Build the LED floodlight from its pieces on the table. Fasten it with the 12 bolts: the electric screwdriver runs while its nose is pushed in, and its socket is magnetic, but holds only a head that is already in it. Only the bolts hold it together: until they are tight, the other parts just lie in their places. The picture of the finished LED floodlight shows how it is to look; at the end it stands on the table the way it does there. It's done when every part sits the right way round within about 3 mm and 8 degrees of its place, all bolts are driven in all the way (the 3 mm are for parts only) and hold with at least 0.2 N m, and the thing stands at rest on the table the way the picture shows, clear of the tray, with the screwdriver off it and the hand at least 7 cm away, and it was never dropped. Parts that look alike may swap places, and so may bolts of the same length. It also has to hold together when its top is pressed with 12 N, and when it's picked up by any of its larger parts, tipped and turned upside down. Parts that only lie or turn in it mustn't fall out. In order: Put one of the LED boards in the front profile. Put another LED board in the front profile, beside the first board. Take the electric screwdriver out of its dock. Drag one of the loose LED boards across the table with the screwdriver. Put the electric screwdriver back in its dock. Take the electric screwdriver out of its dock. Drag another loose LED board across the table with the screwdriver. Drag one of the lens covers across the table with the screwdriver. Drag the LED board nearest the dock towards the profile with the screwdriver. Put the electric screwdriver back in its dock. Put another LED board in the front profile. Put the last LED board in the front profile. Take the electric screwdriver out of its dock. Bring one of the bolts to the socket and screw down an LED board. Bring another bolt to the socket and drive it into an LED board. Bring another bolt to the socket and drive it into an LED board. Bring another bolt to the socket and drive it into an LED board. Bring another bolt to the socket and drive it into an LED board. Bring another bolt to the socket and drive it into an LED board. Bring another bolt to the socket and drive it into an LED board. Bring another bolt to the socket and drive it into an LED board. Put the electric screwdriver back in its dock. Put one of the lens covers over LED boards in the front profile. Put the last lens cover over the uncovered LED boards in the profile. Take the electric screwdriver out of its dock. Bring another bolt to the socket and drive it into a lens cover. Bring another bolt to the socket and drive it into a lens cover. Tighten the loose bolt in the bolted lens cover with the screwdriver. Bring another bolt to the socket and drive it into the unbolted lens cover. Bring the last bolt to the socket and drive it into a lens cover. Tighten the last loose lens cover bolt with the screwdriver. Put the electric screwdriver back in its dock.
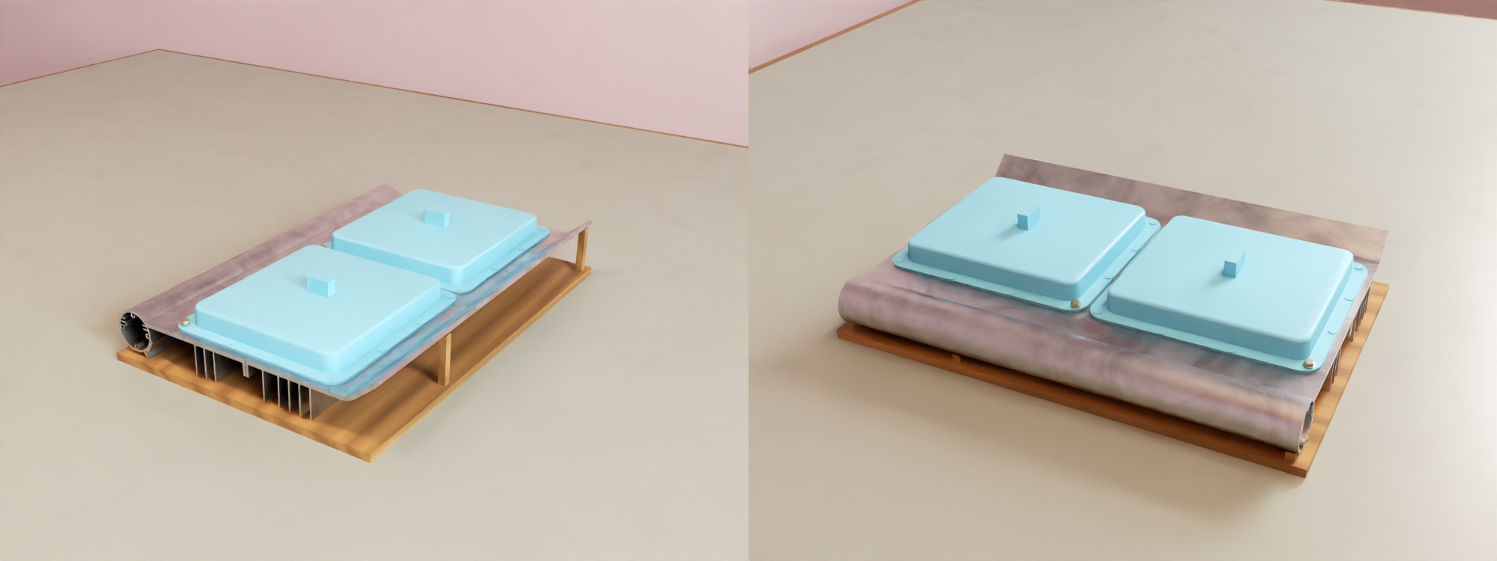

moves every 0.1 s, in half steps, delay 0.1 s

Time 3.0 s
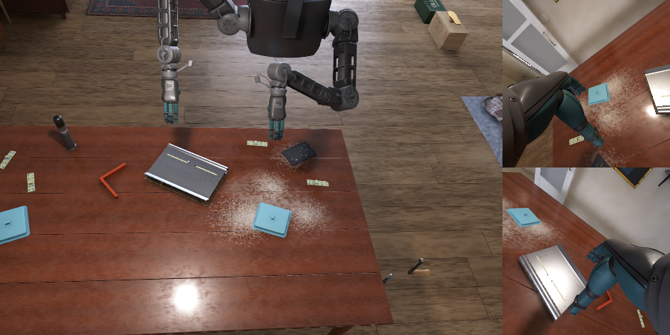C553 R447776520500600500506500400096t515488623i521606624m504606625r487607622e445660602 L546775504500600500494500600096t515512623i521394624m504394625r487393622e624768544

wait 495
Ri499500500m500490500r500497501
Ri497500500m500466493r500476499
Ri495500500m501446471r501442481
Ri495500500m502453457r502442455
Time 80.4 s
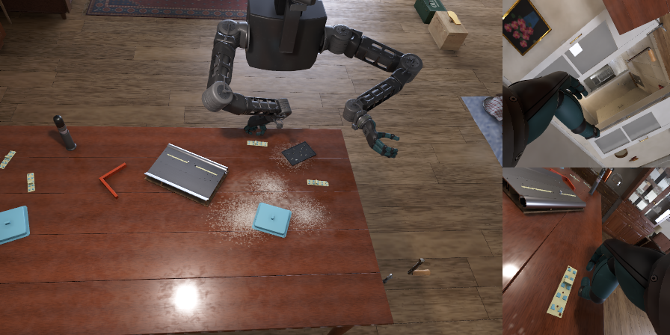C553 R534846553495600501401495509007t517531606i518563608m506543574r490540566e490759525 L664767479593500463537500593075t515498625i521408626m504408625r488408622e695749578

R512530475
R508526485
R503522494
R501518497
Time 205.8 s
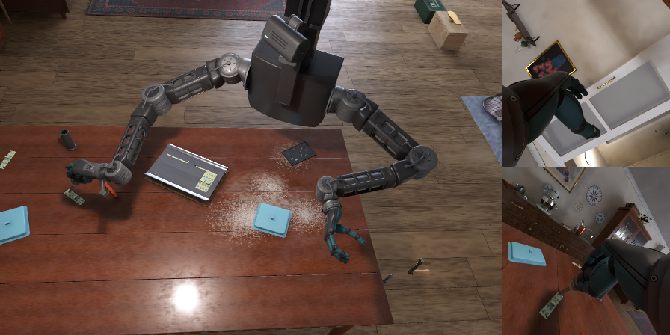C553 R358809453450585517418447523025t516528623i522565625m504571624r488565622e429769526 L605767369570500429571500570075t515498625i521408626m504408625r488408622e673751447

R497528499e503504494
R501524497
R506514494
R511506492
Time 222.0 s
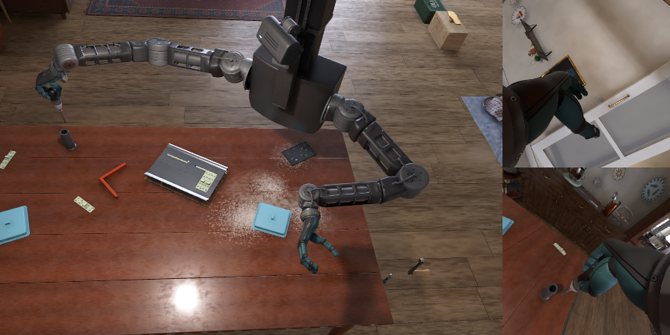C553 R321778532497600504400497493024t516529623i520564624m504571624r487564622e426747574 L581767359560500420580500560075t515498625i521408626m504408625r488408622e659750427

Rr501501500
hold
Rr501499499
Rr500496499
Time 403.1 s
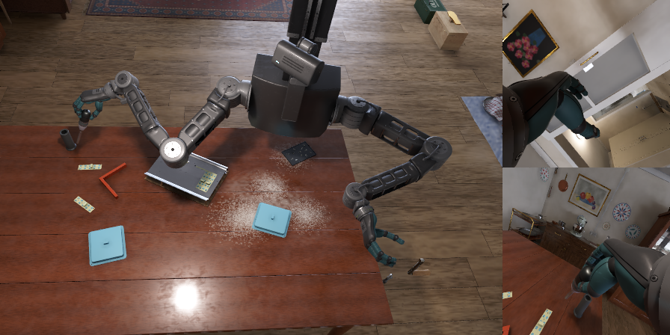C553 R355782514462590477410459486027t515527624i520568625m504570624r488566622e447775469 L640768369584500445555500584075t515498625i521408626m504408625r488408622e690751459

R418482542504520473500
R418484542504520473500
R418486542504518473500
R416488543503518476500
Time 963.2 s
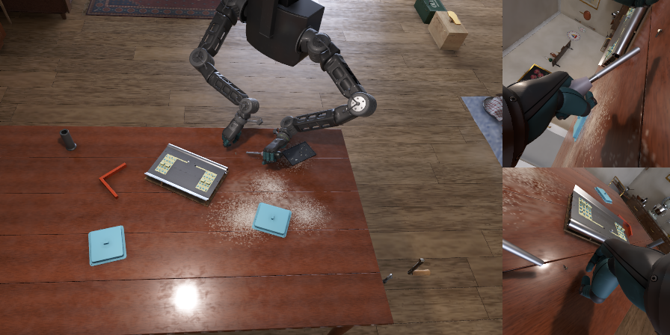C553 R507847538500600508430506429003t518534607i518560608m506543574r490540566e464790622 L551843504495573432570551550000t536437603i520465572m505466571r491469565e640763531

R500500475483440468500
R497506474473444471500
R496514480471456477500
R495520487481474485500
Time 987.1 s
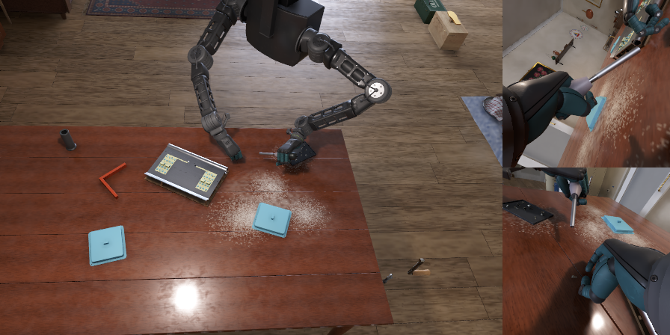C553 R513850524522596517563500422004t518533607i518561608m507544574r490540566e464786618 L565834496495573432570551550000t536437603i520465572m505466571r491469565e656753542

R516518516
R507518510
R502518504 Lm500487487
R500516500
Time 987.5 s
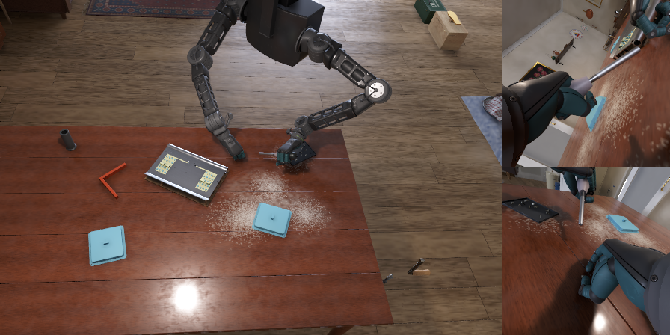C553 R516854528521596517563500422004t518533607i518561608m507544574r490540566e464788620 L565834496495573432570551550000t536437603i520465572m506466571r491469565e656753542

R502508499 Li501490486
Lm499487487
hold
hold
Rt499501500i499500500
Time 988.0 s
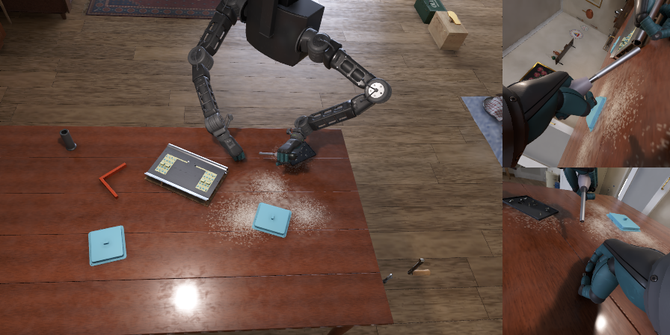C553 R516856528522596517562500422004t518533606i518560608m507544574r490540566e465789620 L565834496495573432570551550000t536437603i519465572m505466571r491469565e656753541

Li502490486
Rt499505500i500495500
hold
Rt500503500
Ri500495500
Rt500501500
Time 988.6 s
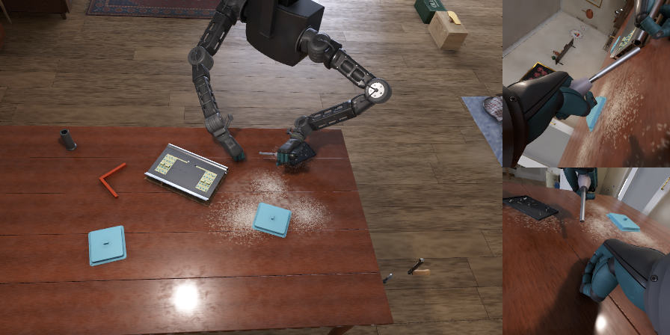C553 R516856528522596517562500422000t517538606i519556608m507544574r490540566e465789620 L565834496495573432570551550000t536437603i519465572m505466571r491469565e656753542

Rt500502501i500496500
Rt500503501i500498500
Rt500503500
Rt500500499i500498499m500500499 Lm500487487
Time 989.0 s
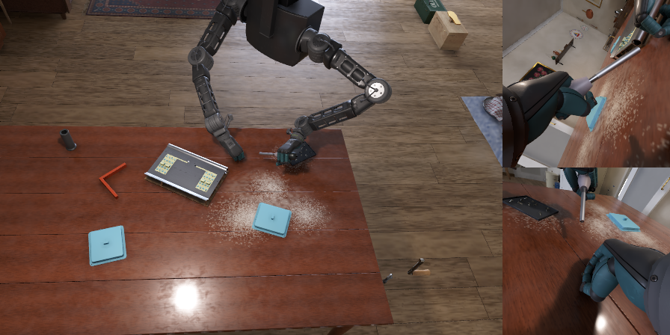C553 R516856528522596517562500422000t517539606i519552608m507544574r490540566e465789620 L565834496495573432570551550000t536437603i519465572m505466571r491469565e656753542

R500500500t501501499i501497498m500500497r500501498
R500494500r500500497
R500484500t500502499i500497498m500500497r500500497
R499478498m500500497r500500497e487486498
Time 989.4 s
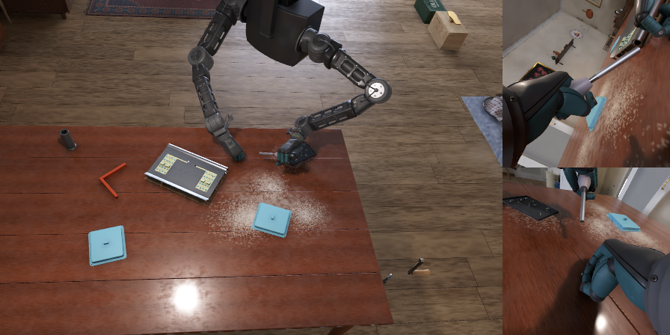C553 R516855528522596517562500422000t518539606i519552608m507544572r490540564e464789620 L565834496495573432570551550000t536437603i519465572m505466571r491469565e656753542

R499480498m500500497r500500497
R500484500m500500497r500501498
R502490499m500500497r500501498
hold
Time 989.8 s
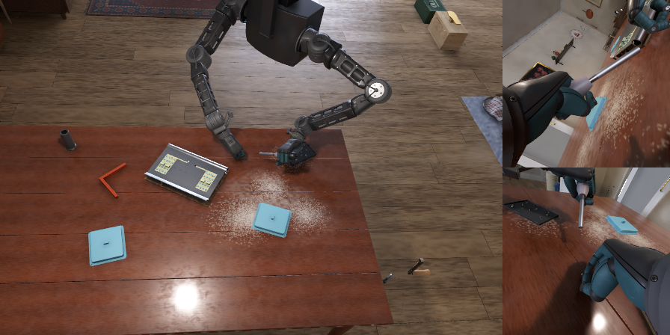C553 R516851528521596517562500422000t518539606i519552608m507544568r490541560e462786620 L565834496495573432570551550000t536437603i519465572m505466571r491469565e656753542

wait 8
Lm501487487
hold
hold
hold
Lm500487487
hold
hold
hold
Lm499487487
hold
hold
hold
hold
hold
hold
hold
Li502490487
hold
hold
hold
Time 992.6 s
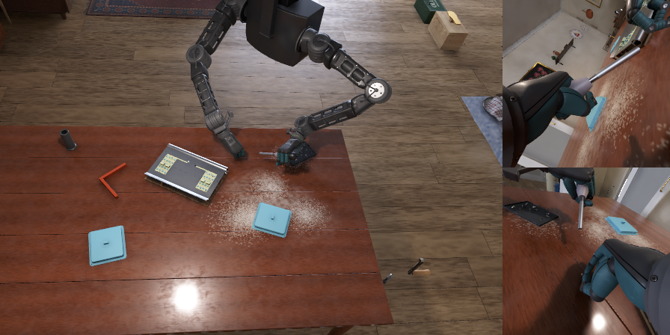C553 R516851528522596517562500422000t518539606i519552608m507544566r490541559e462786620 L565834496495573432570551550000t536437603i520465572m506466571r491469565e656753542

hold
Lm500487487
hold
hold
Li502490486
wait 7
Lr498488486
hold
hold
hold
Lr499488486
hold
hold
hold
hold
hold
hold
Lm501487487
hold
hold
Lr499488486
hold
Lm500487487
hold
Lm499487487
hold
Li501490486
hold
hold
Rt499503499
hold
hold
hold
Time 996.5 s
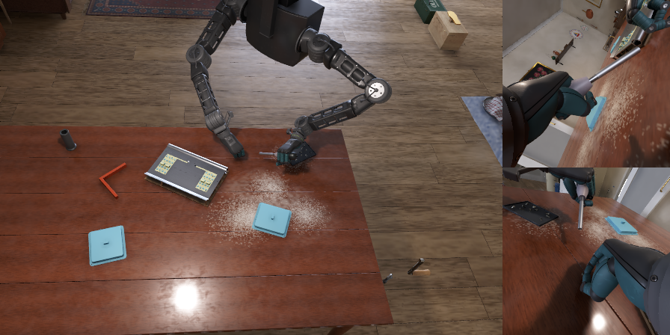C553 R516851528522596517562500422000t517539606i519552608m507544566r490541559e462786620 L565834496495573432570551550000t536437603i519465572m505466571r491469565e656753542

hold
hold
Li502490486
hold
R500496500 L502498499
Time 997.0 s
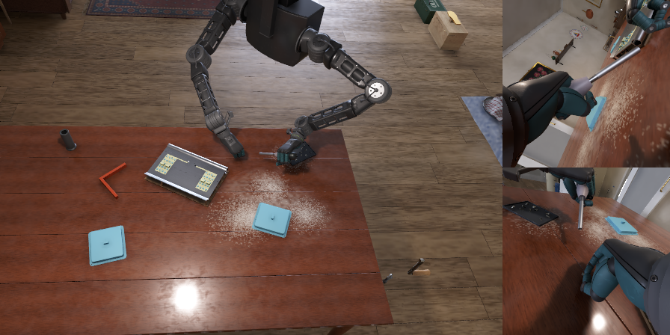C553 R516851528522596517562500422000t517539606i519552608m507544566r490541559e462786620 L565834496495573432570551550000t536437603i519465572m505466571r491469565e656753542

R498480501 L510492493
R494462501501502502500 L518484488
R477444503509514509500 L532472480500502500500
R456438508517530518500 L530466475500504500500
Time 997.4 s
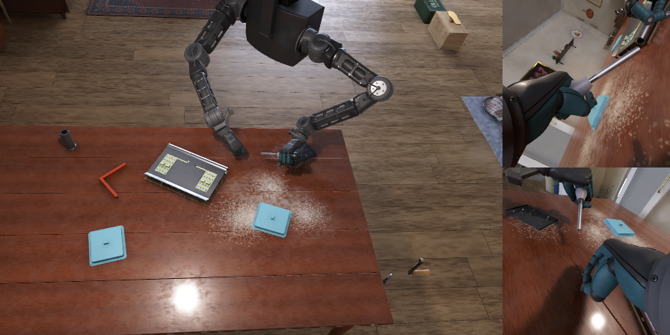C553 R514843528520596519559504419000t517539606i519552608m507544566r490541559e458783620 L569831494495573432570551549000t536437603i520465572m505466571r491469565e660750545

R434452508520548524500 L483472477502504499500
R419474505517560527500e456442508 L431482483503506501500
R408490498511568528500 L398490485501506502500
R408496490504572528500t501502499 L394494485500506500500
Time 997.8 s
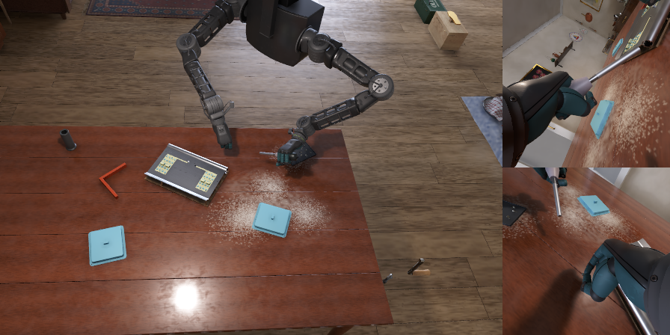C553 R497837530510597524519522404000t517539606i519552608m507544566r490541559e449771622 L558827489492573432572551547000t536437603i520465572m505466571r491469565e656752541

R412500489495572523500 L392496486500506500500
R412496489486570521500 L392494486500506500500e418522442
R412486489481568519500 L390494487502506499500m500488487
R419476489479562516500e484488513 L393492483502506499500
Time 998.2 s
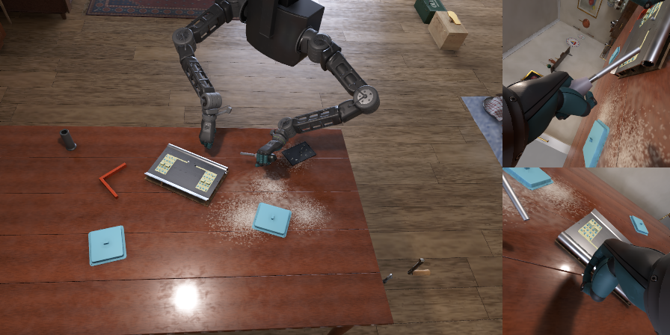C553 R480836527505599514471515405000t517539606i519552608m507544566r490541559e446768624 L538826487490573432574551544000t536437603i520465572m505466571r491469565e643757531

R441474491481548510500 L397494485500506500500
R459478492486532508500 L402492487500506500500i502491485
R480488497491514505500 L422494490
R495496498496504502500 L446494493501504502500
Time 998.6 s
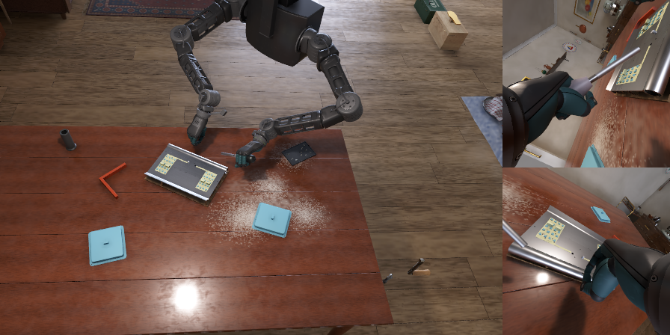C553 R468831525500600500442500418000t517539606i519552608m507544566r490541559e443767627 L514825483487573433576550541000t536437603i520465571m505467571r491469565e621760522

L476498497
L495498498
hold
L500498500
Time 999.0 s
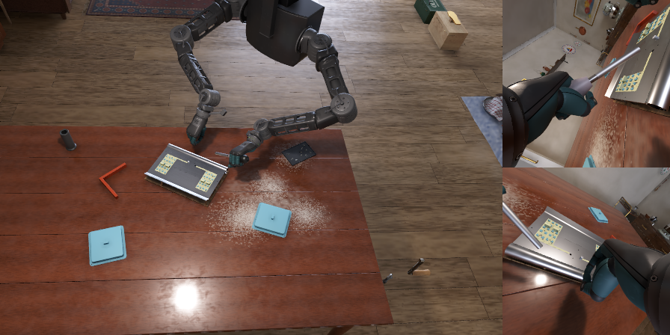C553 R468831525500600500442500419000t517539606i519552608m507544566r490541559e443767627 L511825483486573433576551540000t536437603i520465571m505467571r491469565e619761521

hold
L500498500502500499500i502490486
L500498500
B500500504
B500500511
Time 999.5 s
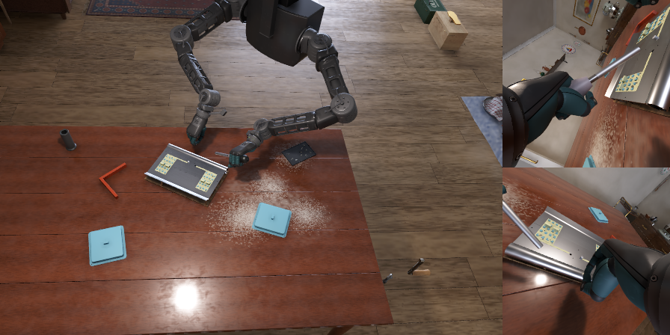C553 R468831525500600500442500418000t517539606i519552608m507544566r490541559e443767627 L511825483486573434576550540000t536437603i520465572m505467571r491469565e619761521

Lm500487488 B501500520
B501501530
B501501539
B501501547
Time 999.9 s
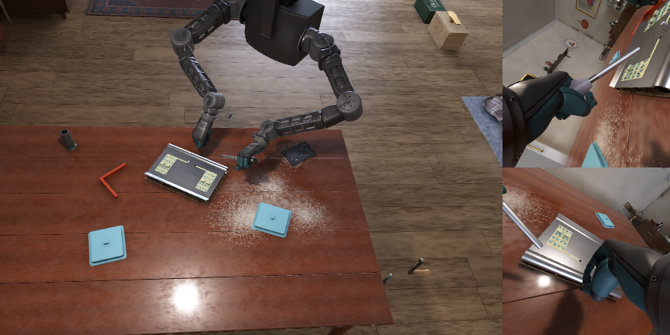C553 R479831517500600500449500414000t517539606i519552608m507544566r490541559e445767616 L525825479492573433573550547000t536437603i520465572m506466571r491469565e630761527

B502501554
B502501561
B502502567
B502502572
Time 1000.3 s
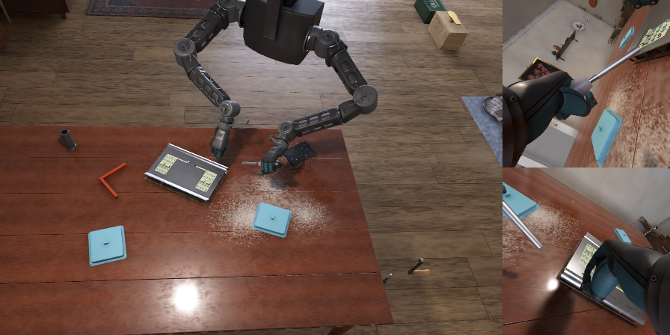C553 R503831504500600500466500406000t517539606i519552608m507544566r490541559e452767596 L555825475504573432563551559000t536437603i520465572m506466571r491469565e650761541

B503501576
Li501490486 B503501580
B503501582
B503501582
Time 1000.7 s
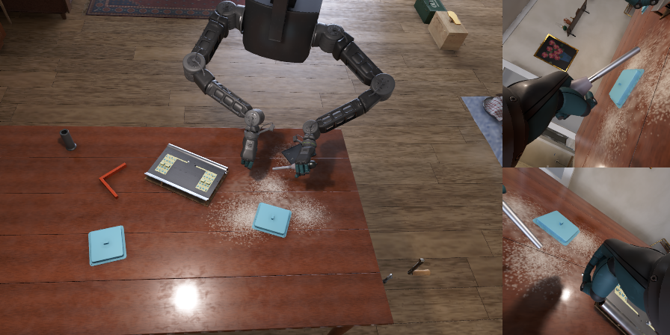C553 R533831495500600500486500401000t517539606i519552608m507544566r490541559e462767577 L590825477518573435550551570000t536437603i519465572m506466571r491469565e667761557

B503501582
B503501581
B503500578
Li502490486 B503500575
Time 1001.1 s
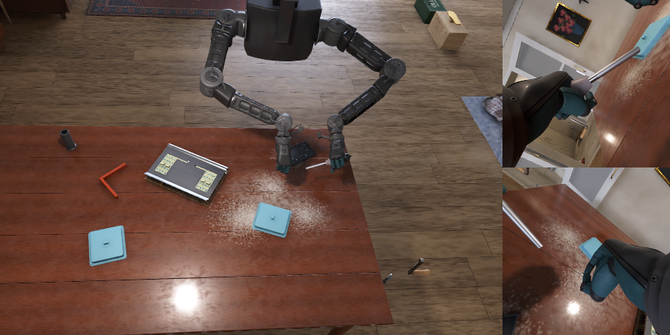C553 R570831492500600500510500401000t517539606i519552608m507544566r490541559e482767555 L630825489533573441531551580000t536437603i519465572m506466571r491469565e684761586

B503500570
B503500565
B502500559
B502500552
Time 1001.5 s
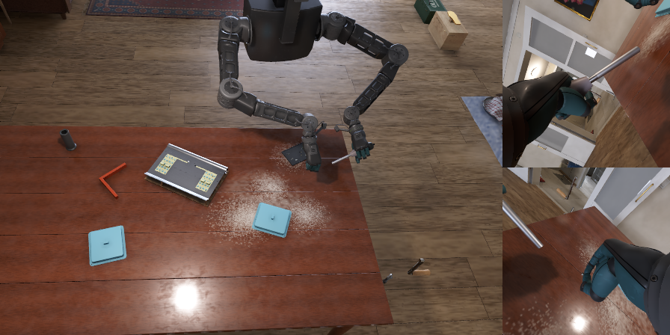C553 R601831497500600500530500405000t517539606i519552608m507544566r490541559e502767539 L660825506545573449514551585000t536437603i520465572m506466571r491469565e694761613

B501500544
B501500535
B501500526
B501499517
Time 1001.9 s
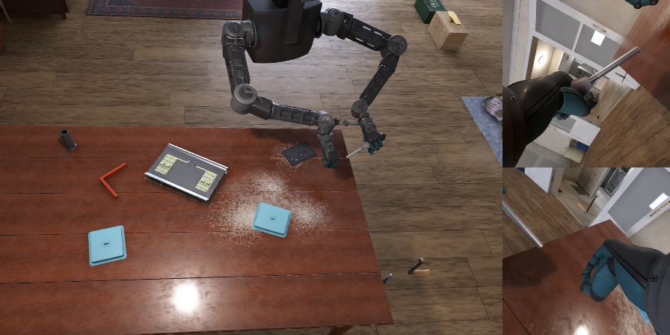C553 R618831503500600500542500409000t517539606i519552608m507544566r490541559e516767532 L676825519551573455503551586000t536437603i520465572m506466571r491469565e696761631

B500499508
hold
hold
hold
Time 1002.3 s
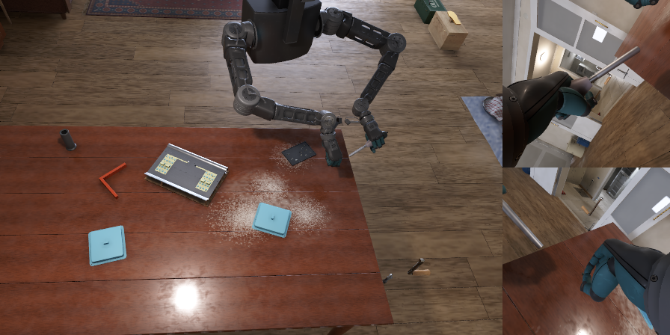C553 R621831504500600500544500410000t517539606i519552608m507544566r490541559e520767531 L678825522552573456502550586000t536437603i520465572m506466571r491469565e696761635

hold
Lm500488487
hold
hold
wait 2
